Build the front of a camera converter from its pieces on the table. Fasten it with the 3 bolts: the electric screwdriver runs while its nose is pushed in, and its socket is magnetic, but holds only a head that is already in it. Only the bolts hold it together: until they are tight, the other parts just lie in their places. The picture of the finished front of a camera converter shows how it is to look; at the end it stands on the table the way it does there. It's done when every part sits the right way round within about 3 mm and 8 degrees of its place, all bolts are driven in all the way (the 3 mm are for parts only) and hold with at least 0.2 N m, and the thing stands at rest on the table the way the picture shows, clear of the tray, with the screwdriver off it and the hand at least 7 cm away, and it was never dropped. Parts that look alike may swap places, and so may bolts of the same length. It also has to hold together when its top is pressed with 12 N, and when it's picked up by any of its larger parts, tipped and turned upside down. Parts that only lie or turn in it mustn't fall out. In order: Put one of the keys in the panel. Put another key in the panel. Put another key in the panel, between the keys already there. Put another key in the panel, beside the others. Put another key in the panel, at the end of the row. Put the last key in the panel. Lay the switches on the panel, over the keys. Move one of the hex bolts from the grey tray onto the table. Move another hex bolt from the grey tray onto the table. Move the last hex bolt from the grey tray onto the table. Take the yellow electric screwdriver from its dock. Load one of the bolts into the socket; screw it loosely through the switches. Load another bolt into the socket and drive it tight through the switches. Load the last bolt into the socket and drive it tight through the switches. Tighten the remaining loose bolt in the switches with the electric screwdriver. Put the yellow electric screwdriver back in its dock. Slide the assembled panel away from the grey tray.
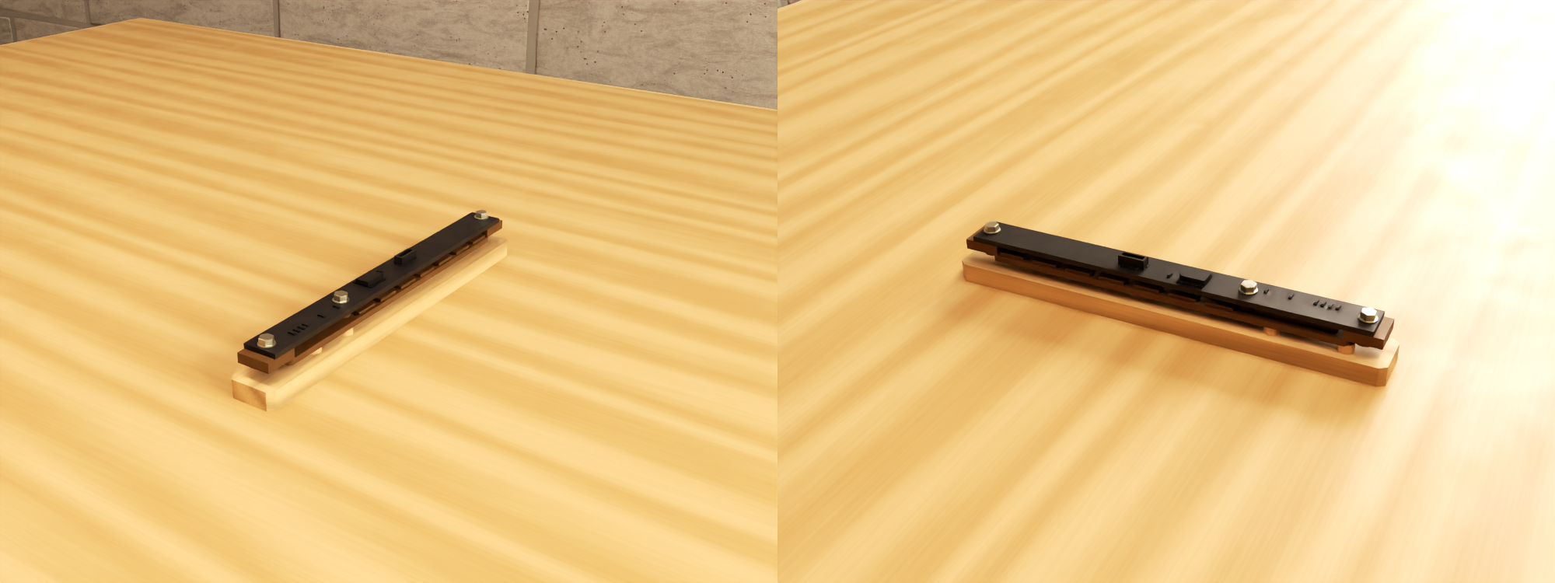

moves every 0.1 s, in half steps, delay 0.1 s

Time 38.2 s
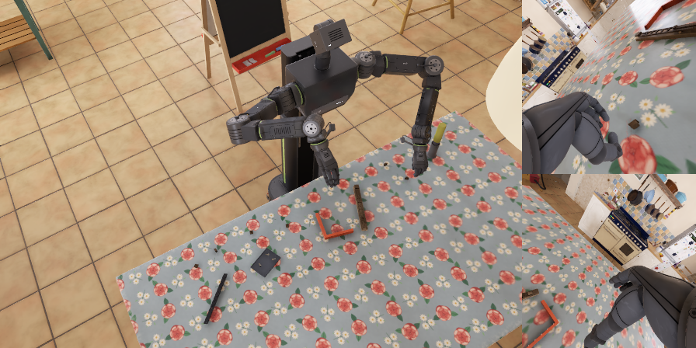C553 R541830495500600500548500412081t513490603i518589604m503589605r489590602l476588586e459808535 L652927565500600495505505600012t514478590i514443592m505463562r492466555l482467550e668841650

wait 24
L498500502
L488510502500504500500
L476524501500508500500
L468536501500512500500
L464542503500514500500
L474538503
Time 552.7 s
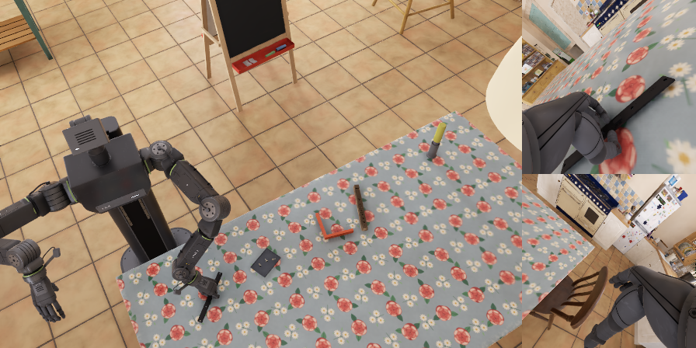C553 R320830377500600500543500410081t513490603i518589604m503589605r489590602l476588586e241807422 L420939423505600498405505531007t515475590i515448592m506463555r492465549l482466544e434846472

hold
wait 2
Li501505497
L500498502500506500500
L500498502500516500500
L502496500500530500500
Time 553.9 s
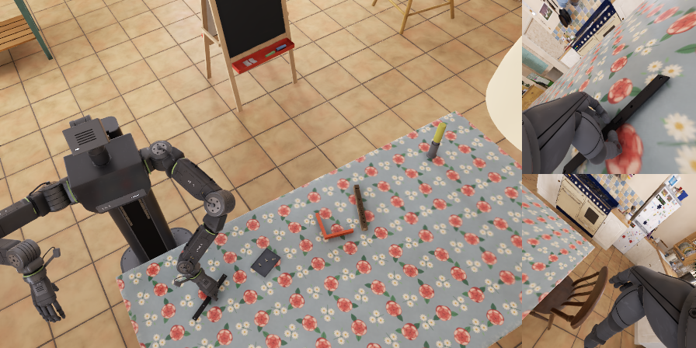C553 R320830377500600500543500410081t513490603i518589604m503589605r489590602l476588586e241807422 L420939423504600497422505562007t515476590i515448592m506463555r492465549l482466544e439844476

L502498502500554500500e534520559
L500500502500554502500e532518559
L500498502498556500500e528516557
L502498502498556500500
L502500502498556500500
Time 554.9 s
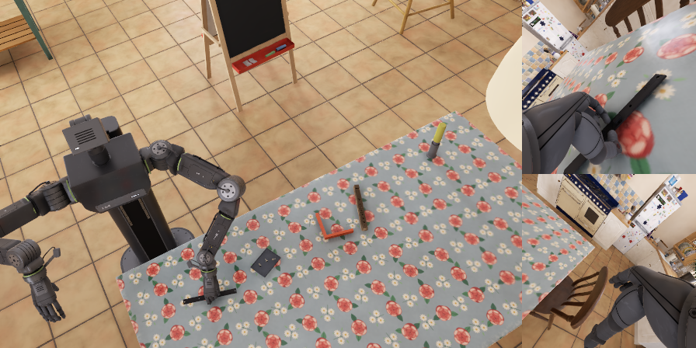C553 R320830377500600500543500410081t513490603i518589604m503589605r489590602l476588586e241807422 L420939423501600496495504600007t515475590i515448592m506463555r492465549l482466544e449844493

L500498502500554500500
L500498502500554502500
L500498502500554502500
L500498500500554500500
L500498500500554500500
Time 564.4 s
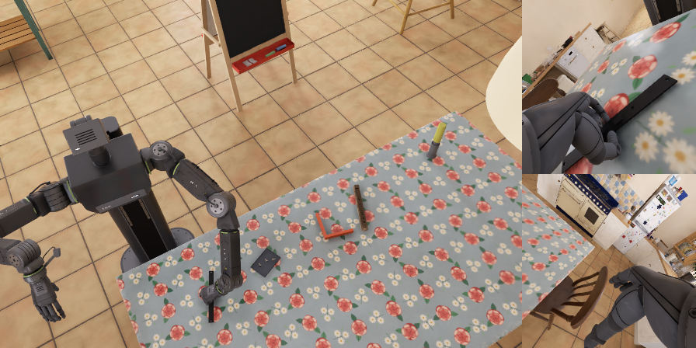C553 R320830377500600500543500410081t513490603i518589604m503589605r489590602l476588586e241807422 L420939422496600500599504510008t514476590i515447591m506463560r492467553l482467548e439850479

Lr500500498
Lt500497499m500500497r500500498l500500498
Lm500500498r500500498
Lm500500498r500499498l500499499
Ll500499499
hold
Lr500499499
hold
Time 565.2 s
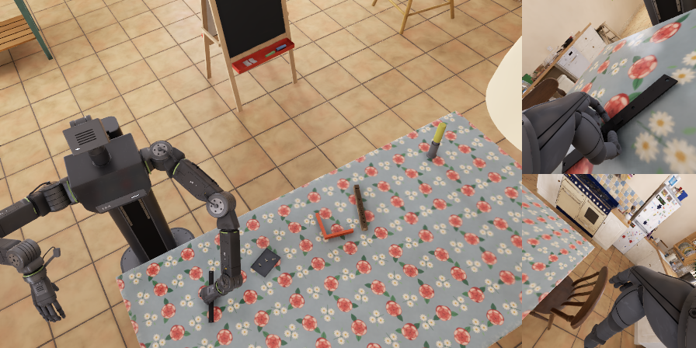C553 R320830377500600500543500410081t513490603i518589604m503589605r489590602l476588586e241807422 L420939422496600500599504510008t514476590i515448592m506463555r492465549l482466545e439850479

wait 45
L498496502
L498490502
L498478502
L498464502
L498450502
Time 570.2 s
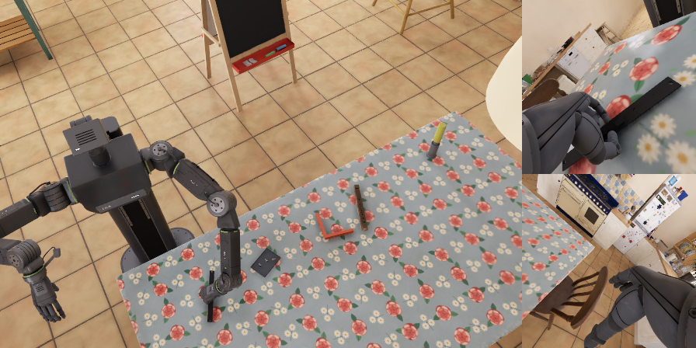C553 R320830377500600500543500410081t513490603i518589604m503589605r489590602l476588586e241807422 L420937422496600500599504509007t514476591i515449591m506463555r492465549l482466545e440849479

L498440504
L500444502
L502454502
L500470500
hold
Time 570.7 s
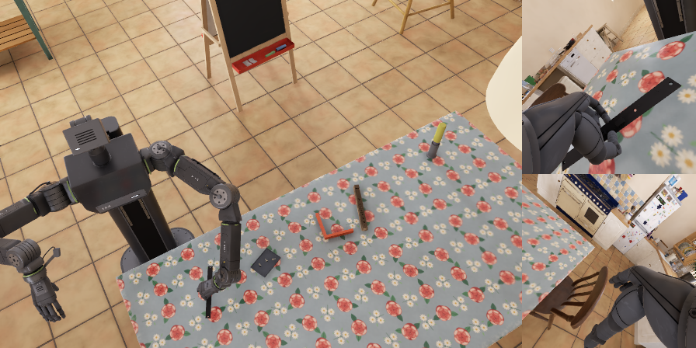C553 R320830377500600500543500410081t513490603i518589604m503589605r489590602l476588586e241807422 L420926422497600500599504509007t514476591i515449591m506463555r492465549l482466545e444841482

hold
hold
hold
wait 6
Lt501497498 B500504500
B499511501
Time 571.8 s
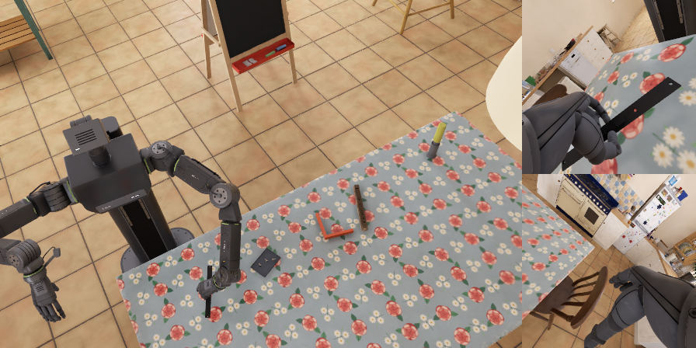C553 R320830377500600500543500410081t513490603i518589604m503589605r489590602l476588586e241807422 L420925422496600500599504509007t514476591i515449591m506463555r492465549l482466545e444840482

Li500503499 B498518501
L506500506 B498524502
B498530502
B497536502
B496541503
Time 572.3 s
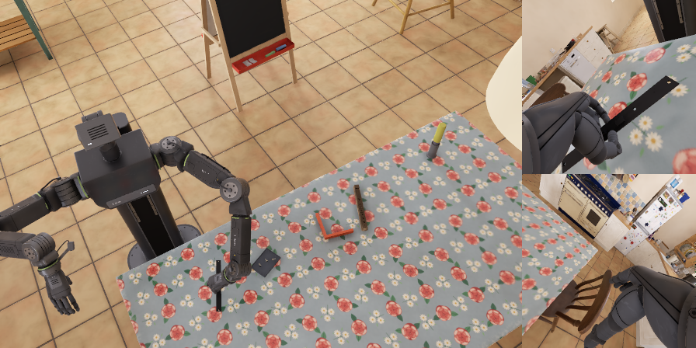C553 R332830383500600500543500410081t513490603i518589604m503589605r489590602l476588586e251807427 L431925429496600500599504510007t515476591i515449591m506463555r492465549l482466545e453840488

B496547503
Lt500497498 B496552503
B496556504
B495560504
B494564504
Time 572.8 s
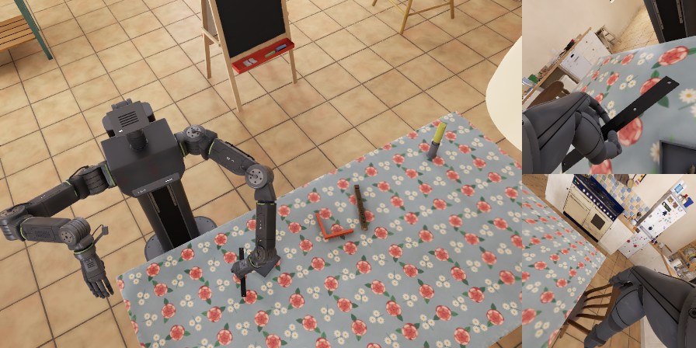C553 R357830397500600500544500410081t513490603i518589604m503589605r489590602l476588586e275807439 L456925444496600500599504511007t515476591i515449591m506463555r492465549l482466545e476840502

B494567505
B494569505
B494571505
B494572505
B494572505
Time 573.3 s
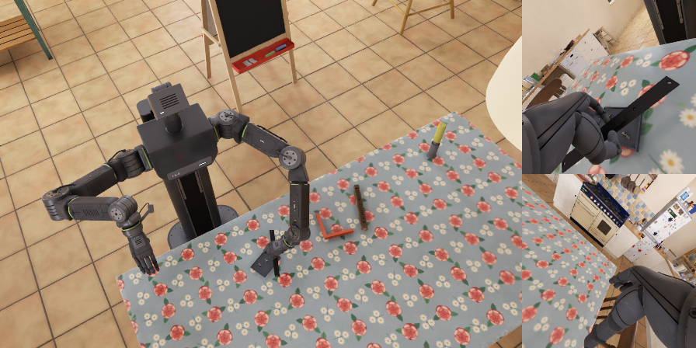C553 R388830414500600500546500411081t513490603i518589604m503589605r489590602l476588586e308807457 L486925463496600500599504513007t515476591i515449591m506463555r492465549l482466545e508840524

B494572505
B494572505
B494570504
Lt499497498 B494568504
B495566504
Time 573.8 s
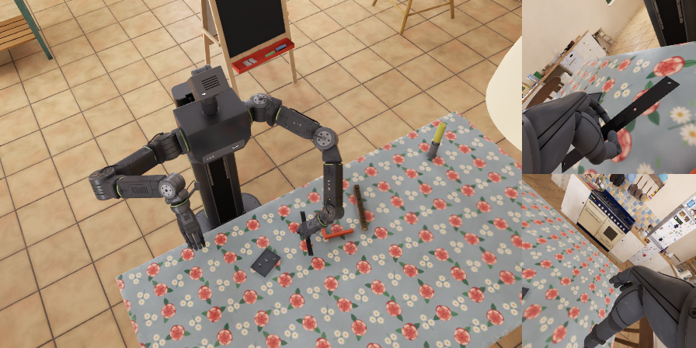C553 R427830437500600500547500412081t513490603i518589604m503589605r489590602l476588586e343807476 L524925488496600500599504515007t515476591i515449591m506463555r492465549l482466545e542840546

B495563504
B495559504
B495555504
Lt501498498 B496551504
B496545503
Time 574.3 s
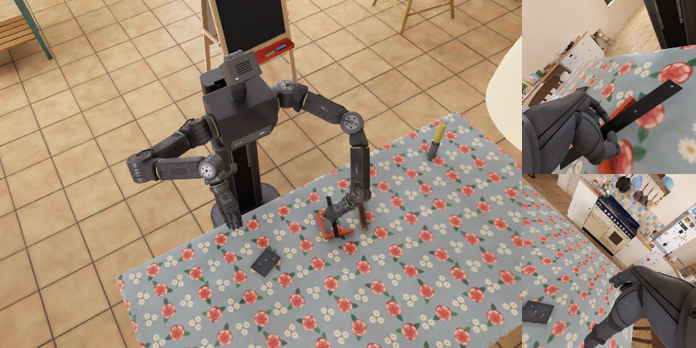C553 R454830453500600500549500413081t513490603i518589604m503589605r489590602l476588586e372807493 L551925506496600500599504516007t514475591i515449591m506463555r492465549l482466545e571840567

B497540503
B497534502
B498528502
B498522501
B499516501
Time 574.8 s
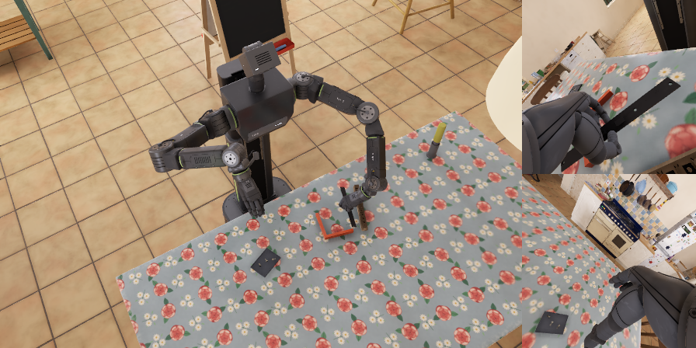C553 R474829466500600500550500413081t513490603i518589604m503589605r489590602l476588586e390807504 L570925519496600499598504517007t514476591i515449591m506463555r492465549l482466545e588840579

B499509501
hold
hold
hold
hold
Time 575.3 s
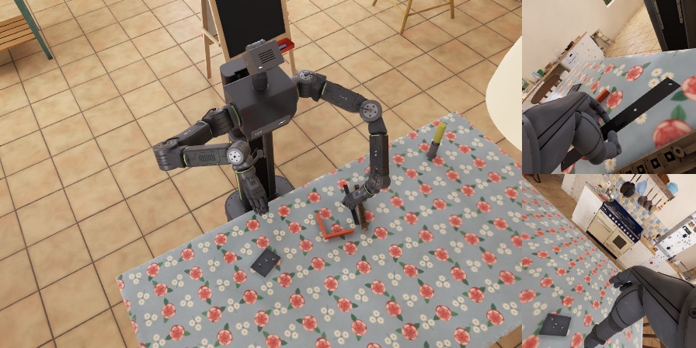C553 R477830467500600500550500413081t513490603i518589604m503589605r489590602l476588586e394807506 L573925521496600500598504517007t514476591i515449591m506463555r492465549l482466545e592840582

hold
hold
hold
hold
hold
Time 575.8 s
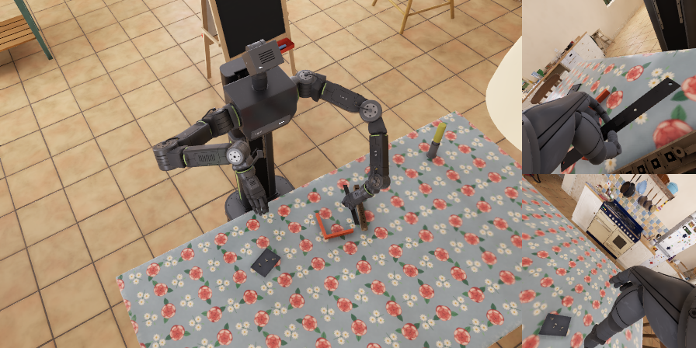C553 R477830467500600500550500413081t513490603i518589604m503589605r489590602l476588586e394807506 L573925521496600500598504517007t514476591i515449591m506463555r492465549l482466545e592840582

hold
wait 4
Lt499497498
hold
hold
hold
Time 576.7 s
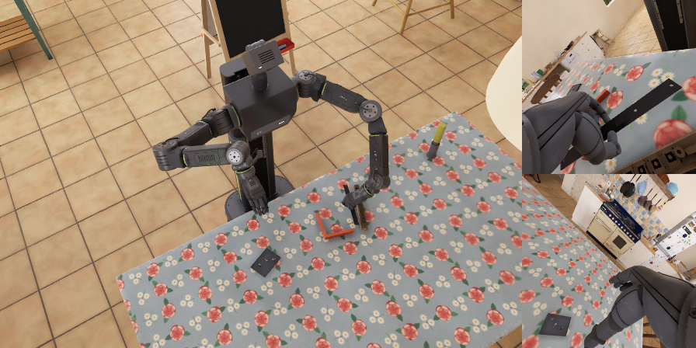C553 R477830467500600500550500413081t513490603i518589604m503589605r489590602l476588586e394807506 L573925521496600500598504517007t514475590i515449591m506463555r492465549l482466545e592840582

L502500506500502500500t501497498
L512500514500504500500
L521502525500510500500
L533504535500514500500
L535504539500516500500
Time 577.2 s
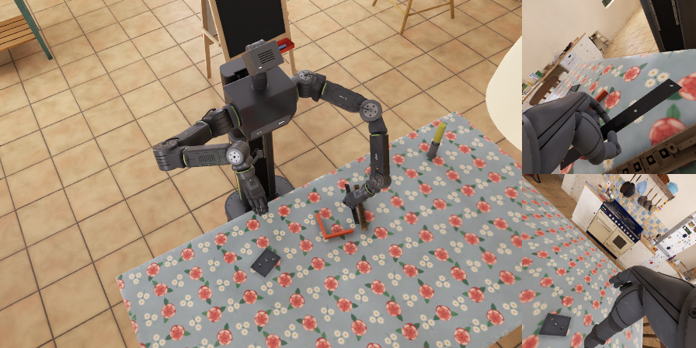C553 R477830467500600500550500413081t513490603i518589604m503589605r489590602l476588586e394807506 L574925522496600500599504516007t514475591i515449592m506463555r492465549l482466545e592840583

L529504535500512500500
L519502527500510500500
L510500514
hold
hold
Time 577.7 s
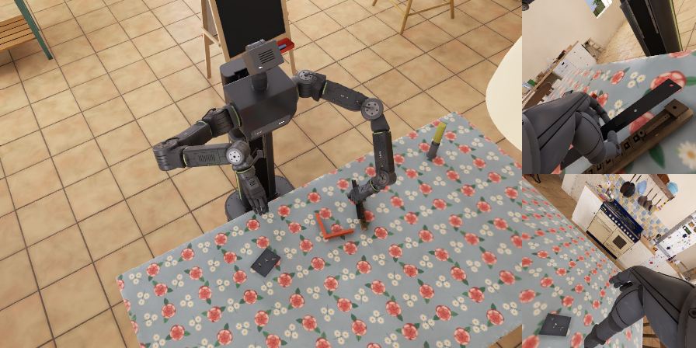C553 R477830467500600500550500413081t513490603i518589604m503589605r489590602l476588586e394807506 L580926529496600500600504506007t514475591i515449592m506463555r492465549l482466545e594841586

hold
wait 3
Li500502499
hold
hold
hold
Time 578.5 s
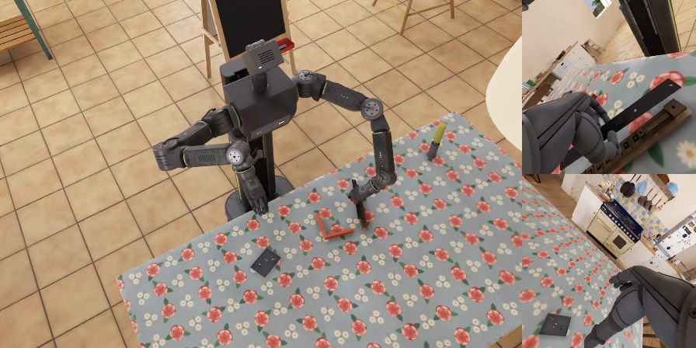C553 R477830467500600500550500413081t513490603i518589604m503589605r489590602l476588586e394807506 L580926529496600500600504506007t514475590i515448592m506463555r492465549l482466545e594841586

Li501503499
Lt500498498
hold
hold
hold
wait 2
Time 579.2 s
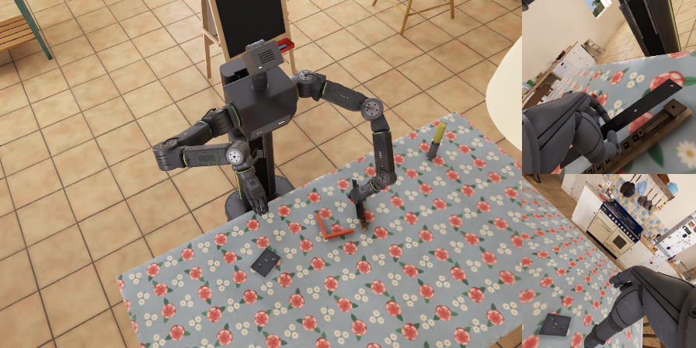C553 R477830467500600500550500413081t513490603i518589604m503589605r489590602l476588586e394807506 L580926529496600500600504506007t514475590i515448592m506463555r492465549l482466545e594841586

hold
hold
hold
hold
hold
hold
hold
hold
hold
hold
hold
hold
hold
hold
hold
hold
Lt501498498
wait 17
Lt500498499
hold
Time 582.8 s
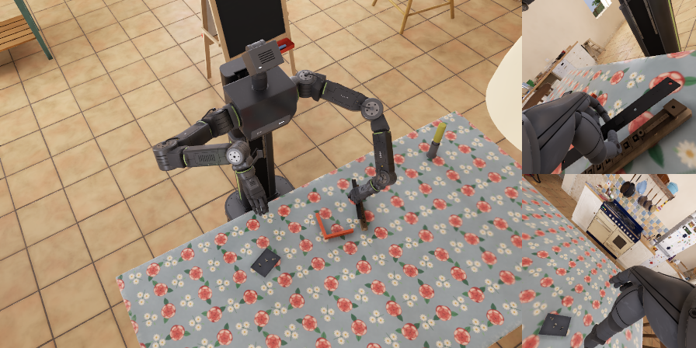C553 R477830467500600500550500413081t513490603i518589604m503589605r489590602l476588586e394807506 L580926529496600500600504506007t515475590i515448592m506463555r492465549l482466545e594841586

hold
hold
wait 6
L504502500500498500500
L512510492500496500500
L521516485500494500500
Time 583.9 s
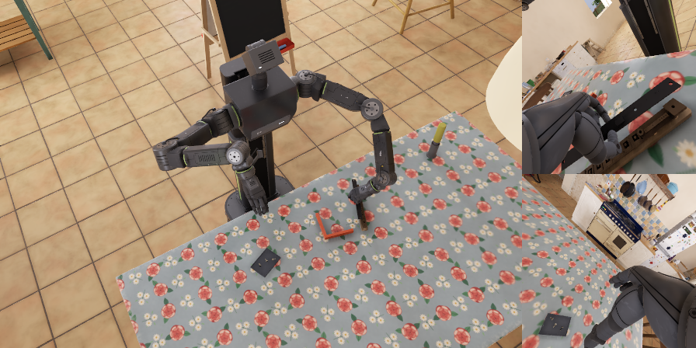C553 R477830467500600500550500413081t513490603i518589604m503589605r489590602l476588586e394807506 L581927529496600500600504506007t515475590i515448592m506463555r492465549l482466545e594841586

L525522481500492500500
L523522485500492498500
L514520492498494498500
L506516500
L502512502
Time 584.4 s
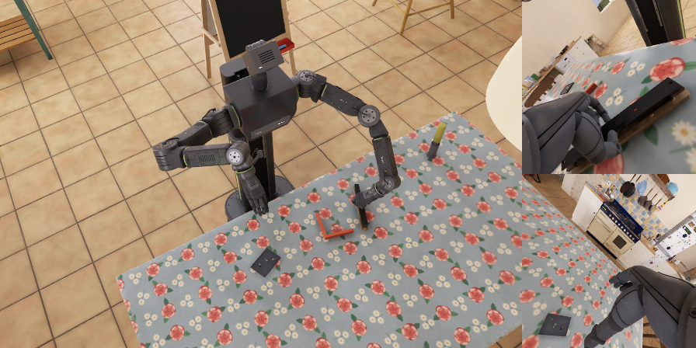C553 R477830467500600500550500413081t513490603i518589604m503589605r489590602l476588586e394807506 L585931525496600500599504511007t515475590i515448592m506463555r492465549l482466545e591846582

L500510502500498500500
L500506502
hold
hold
hold
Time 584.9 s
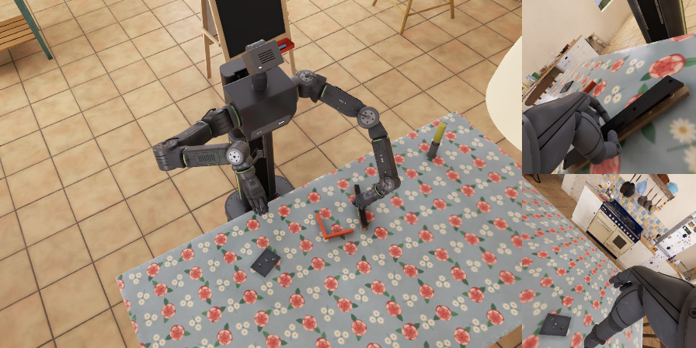C553 R477830467500600500550500413081t513490603i518589604m503589605r489590602l476588586e394807506 L585933525496600500599504512007t515475590i515448592m506463555r492465549l482466545e590848582

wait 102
L498494502
hold
L498494502500502500500
L498496500
L498496498500502500500
L498498498500502500500
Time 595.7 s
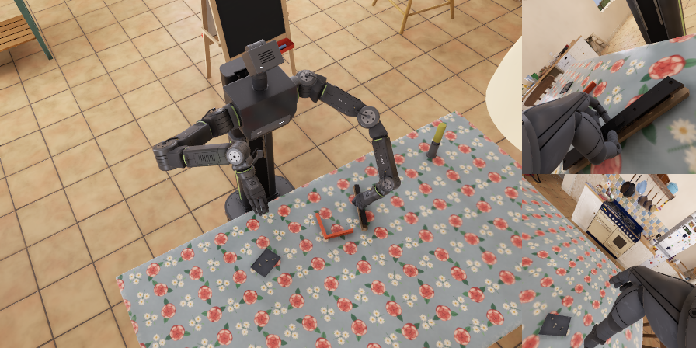C553 R477830467500600500550500413081t513490603i518589604m503589605r489590602l476588586e394807506 L585932525496600500599504511007t515475590i515448592m506463555r492465549l482466545e590847582

L498502500
hold
L500502502
hold
hold
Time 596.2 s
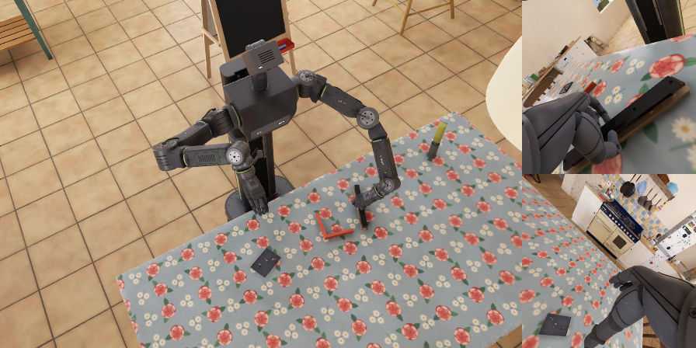C553 R477830467500600500550500413081t513490603i518589604m503589605r489590602l476588586e394807506 L585933525496600500599504511007t515475590i515448592m506463555r492465549l482466545e589848581

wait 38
Li500503499
hold
hold
hold
hold
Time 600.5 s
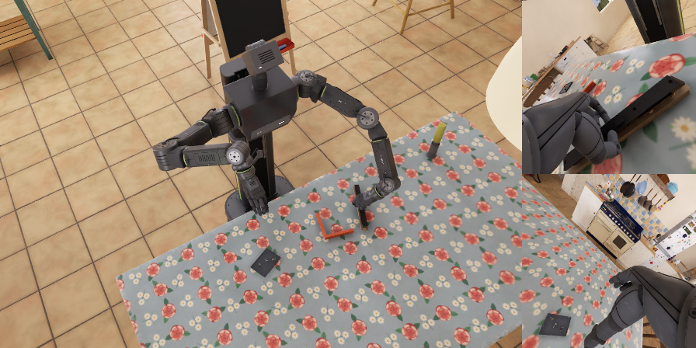C553 R477830467500600500550500413081t513490603i518589604m503589605r489590602l476588586e394807506 L585933525496600500599504511007t515475590i515448592m506463555r492465549l482466545e589848581

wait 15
Lt499498498
hold
Lt500499499i500502500
Lt501500500i500501500
Lt501501500i500499500
Lt500502500i500498499
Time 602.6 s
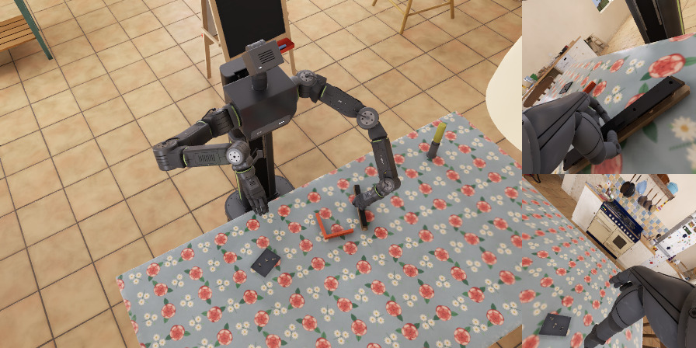C553 R477830467500600500550500413081t513490603i518589604m503589605r489590602l476588586e394807506 L585933525496600500599504511007t514475590i515448592m506463555r492465549l482466545e589848581

Lt500503500i500497499
Lt500503500i500497500
Lt499503500i499495500m500500503r500501502l500501502
Lm500500505r500501504l500501503
Lm500500505r500501505l500501504
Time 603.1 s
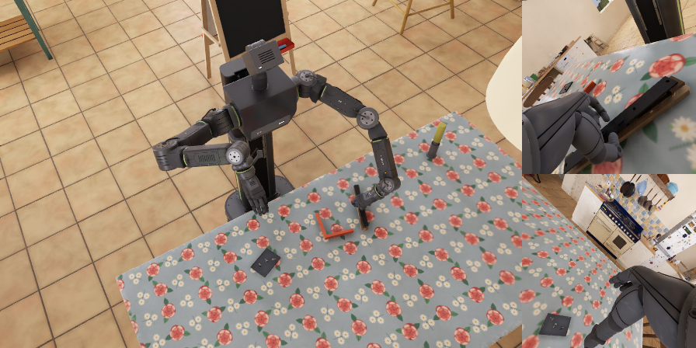C553 R477830467500600500550500413081t513490603i518589604m503589605r489590602l476588586e394807506 L585933525496600500599504511013t514479590i515444591m506463555r492465549l482466545e589848581

Lt500501500m500500504r500500504
Ll500500502
Lm500500502r500500502
Ll500500501
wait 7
L500490502
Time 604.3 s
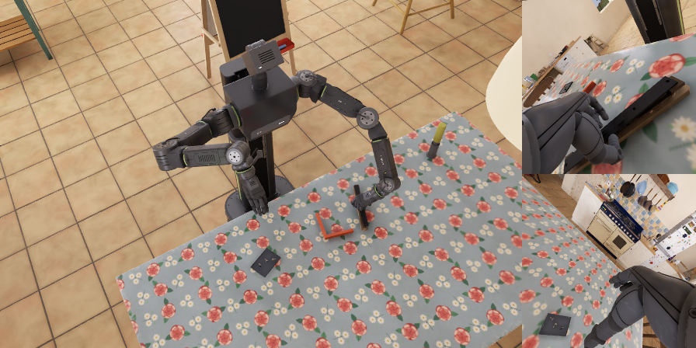C553 R477830467500600500550500413081t513490603i518589604m503589605r489590602l476588586e394807506 L585933525496600500599504511016t514481590i514441591m506463562r492466556l482467550e589848581

L500478500t500499500i500501500
L500470492t500498500i500502500
L501466480498500502500t501494498i501506498m500500498r500500498l500500499
L501470474t501489496i502510496m500500497l500500498
L501476474t501487496i502511495r500500497
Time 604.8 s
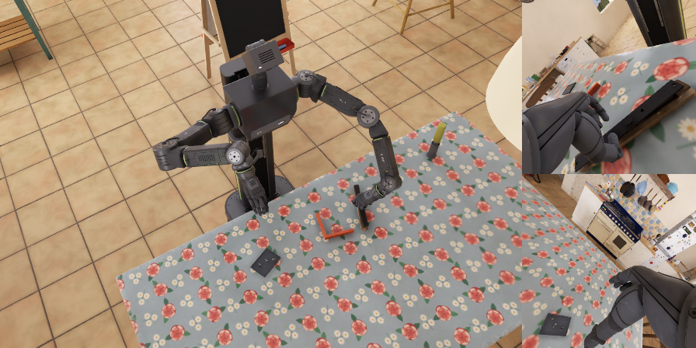C553 R477830467500600500550500413081t513490603i518589604m503589605r489590602l476588586e394807506 L585928522496600500599504511011t514477589i515445590m506463561r492466555l482467549e590846581

L499486484t500503502i499497502m499500500r500500499l501500500
Lm500500502r500500502l500500502
Lm500500502r500500502
Lm500500502
hold
